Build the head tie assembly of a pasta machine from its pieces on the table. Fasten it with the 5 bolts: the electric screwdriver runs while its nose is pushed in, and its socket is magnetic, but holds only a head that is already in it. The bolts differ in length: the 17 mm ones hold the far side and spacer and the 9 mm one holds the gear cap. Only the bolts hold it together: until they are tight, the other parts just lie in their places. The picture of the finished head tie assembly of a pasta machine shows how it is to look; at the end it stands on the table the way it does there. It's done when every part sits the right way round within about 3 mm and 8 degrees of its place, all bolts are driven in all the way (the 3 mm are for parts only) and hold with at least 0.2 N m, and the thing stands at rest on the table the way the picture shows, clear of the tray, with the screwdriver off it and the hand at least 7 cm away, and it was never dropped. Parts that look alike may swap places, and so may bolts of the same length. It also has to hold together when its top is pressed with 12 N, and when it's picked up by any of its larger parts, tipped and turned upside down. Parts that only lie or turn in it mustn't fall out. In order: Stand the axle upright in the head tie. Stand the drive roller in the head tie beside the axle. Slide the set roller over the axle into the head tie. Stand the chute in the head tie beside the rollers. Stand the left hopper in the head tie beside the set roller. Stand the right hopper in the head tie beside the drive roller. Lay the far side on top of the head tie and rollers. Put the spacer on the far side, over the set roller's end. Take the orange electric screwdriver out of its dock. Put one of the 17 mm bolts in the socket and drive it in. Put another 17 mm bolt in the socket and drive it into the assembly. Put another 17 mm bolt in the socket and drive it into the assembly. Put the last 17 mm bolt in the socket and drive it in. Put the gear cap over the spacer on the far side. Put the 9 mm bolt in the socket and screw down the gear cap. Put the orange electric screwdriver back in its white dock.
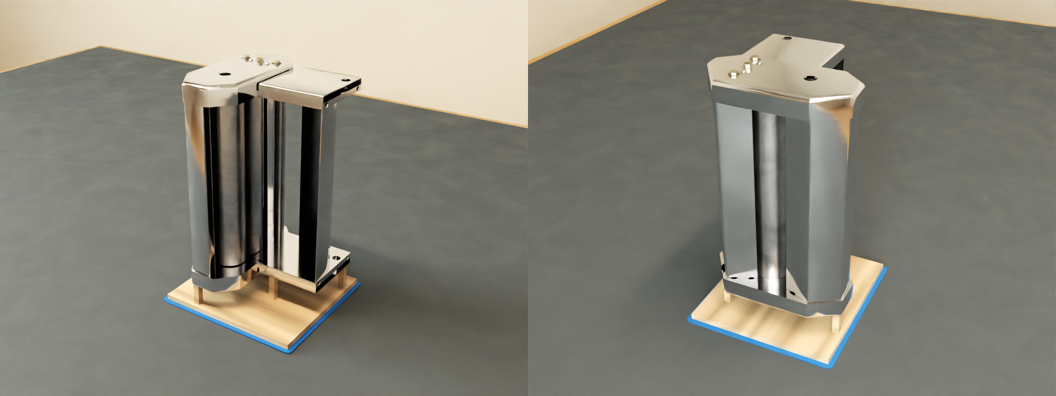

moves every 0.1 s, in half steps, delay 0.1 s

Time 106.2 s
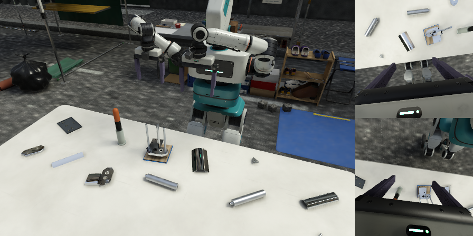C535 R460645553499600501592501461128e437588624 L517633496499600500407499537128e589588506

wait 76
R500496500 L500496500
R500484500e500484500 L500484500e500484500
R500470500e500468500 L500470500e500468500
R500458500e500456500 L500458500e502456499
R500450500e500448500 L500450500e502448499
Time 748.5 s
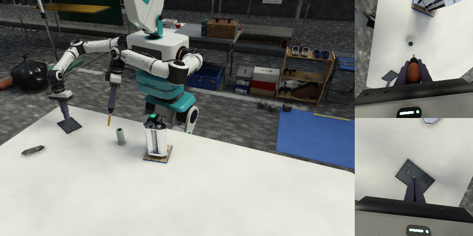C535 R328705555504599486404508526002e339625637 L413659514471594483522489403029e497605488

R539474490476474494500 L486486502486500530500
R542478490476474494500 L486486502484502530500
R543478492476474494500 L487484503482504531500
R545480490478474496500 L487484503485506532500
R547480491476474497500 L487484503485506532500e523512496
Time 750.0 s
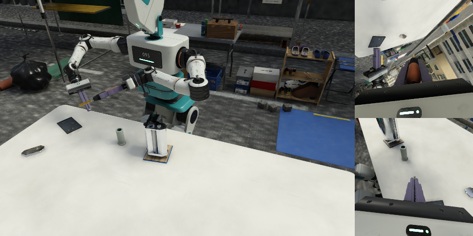C535 R370687547545569444418508444002e345624659 L401646516407526474515463408029e520623484

R553472494483480496500 L492484512479524518500
R536478495487486498500 L492484512480524517500
R518488500494492500500 L492484512481526514500
R506498500 L493488514479528513500
L495490512479526510500
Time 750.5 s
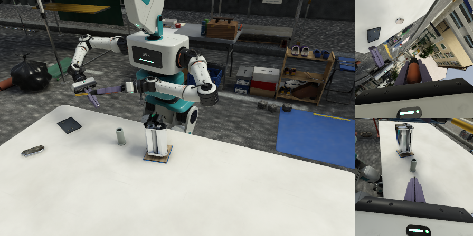C535 R382680546556560443428501431002e345624659 L398642519400507494501447415029e530629486

L495490510480526507500
L495492512478528506500
L498494513478528506500
L498496513479526503500
L496496511477526498500
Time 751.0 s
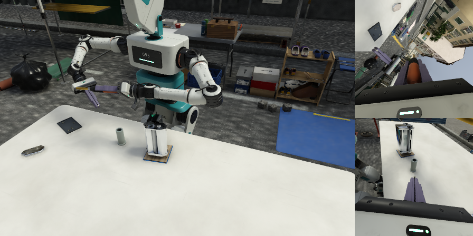C535 R382681546556560443428502431002e345624658 L396640523402502520484430430029e534632487

L496496511476526497500
L496496511478526496500
L498498513478524496500
L498498510476524494500
L497502508475522490500
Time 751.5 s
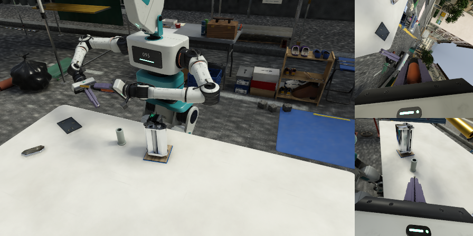C535 R382681546556560443428502431002e345624658 L395640526410512543466418453029e530627486

L497504508475522487500
L499504508475522487500
L500504506475520487500
L500504506476518484500
L500504506476516484500
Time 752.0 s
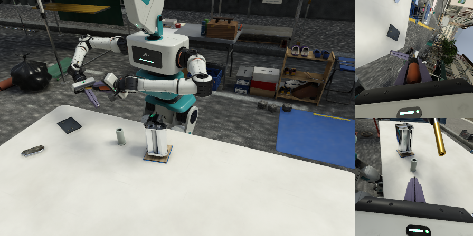C535 R382681546556560443428502431002e345624658 L395641528424534556449416483029e521616484

L500506506474516483500
L500510506473514481500
L498508504475512480500
L498508504475512480500
L500510503475510480500
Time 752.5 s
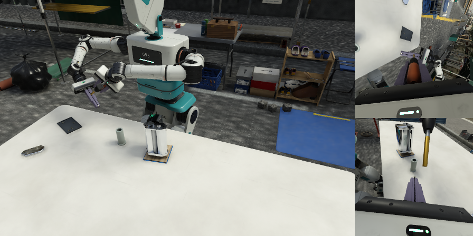C535 R382681546556560443428502431002e345624658 L394643529442561554434426512029e509602487

L498514501473508478500
L498514501473508478500e450448530
L498518501476506481500
L497522503481504487500
L495522504488502492500
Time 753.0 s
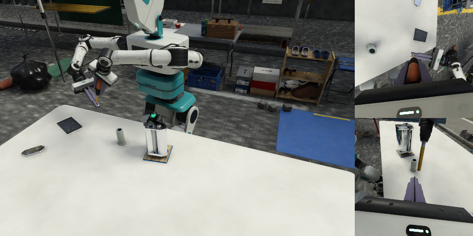C535 R382681546556560443428502431002e345624658 L394647530461583540422447534029e495589494

L497512503
R500498500
hold
hold
hold
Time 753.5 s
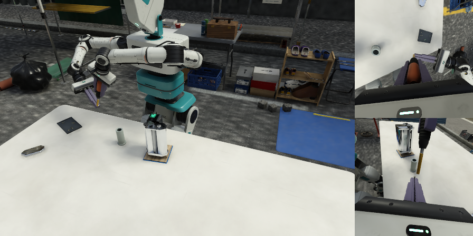C535 R382681546556560443428502431002e345624658 L393650530464586536421451537029e492588496

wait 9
L500498503
L501502510
L502504514
L503504513
L502502509
L500502506
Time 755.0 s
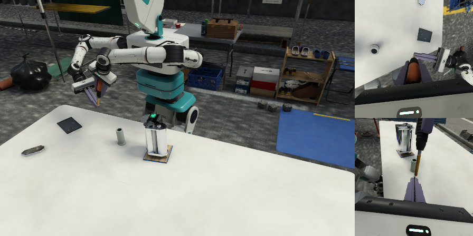C535 R382681546556560443428502431002e345624658 L394651533464586536421451537029e492587496

L498502504
L500502503
R500498500 L500502503
L498504501502498499500
L498504501506492495500
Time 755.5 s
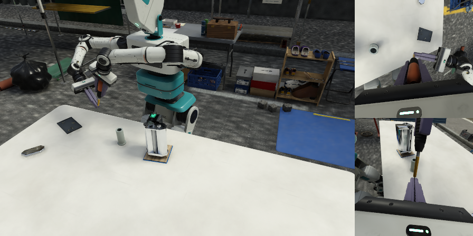C535 R382681546556560443428502431002e345624658 L393652534464586536421451537029e492587496

L498504501511478491500
L500502503514466485500
L500500503515460484500e498480513
L498500504517460483500
R502498499499500498500 L498500504517460483500
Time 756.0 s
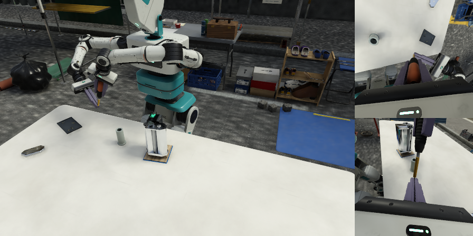C535 R382681546556560443428502431002e345624658 L393653534464586536410457512029e491585498

L497500503515462484500
R502498499 L500500503517462486500
L498500501517460486500
L498500501517460486500
L498500501515462484500e496482514
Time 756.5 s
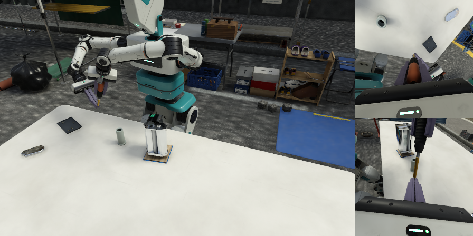C535 R382681546556560443428502431001e345624659 L394653534464586536408473472029e491581500

L498500501515462484500
L498500501515460484500
L498500501517460486500
L498500501517462486500
L498500501514466485500
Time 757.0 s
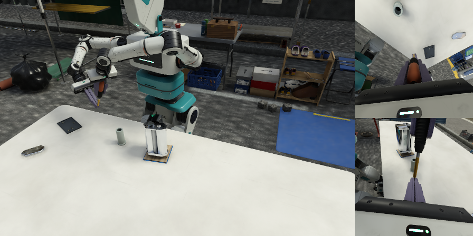C535 R382681546556560443428502431001e345624659 L394653534464586535423494437029e490577503

L498500501508476491500
L498500501500498500500
L500500500495514507500
L500500500494518508500e500502497
L498500501495512507500
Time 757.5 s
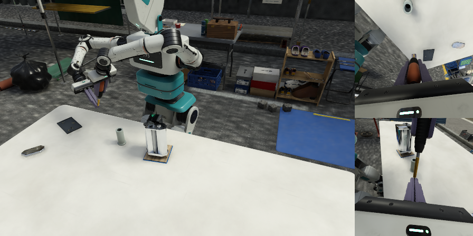C535 R382681546556560443428502431002e345624659 L394653534464586535431501428029e490576504

hold
hold
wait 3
L500498500
L502494499
L503492497
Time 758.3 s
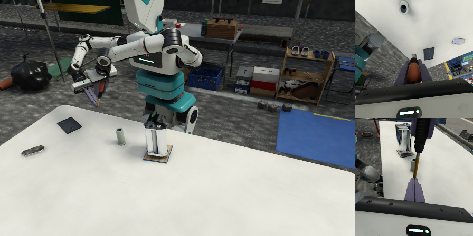C535 R382680546556560443428502431001e345624659 L394653534464586535427497432029e490576504

hold
hold
L500498500
L498500501
L498502501
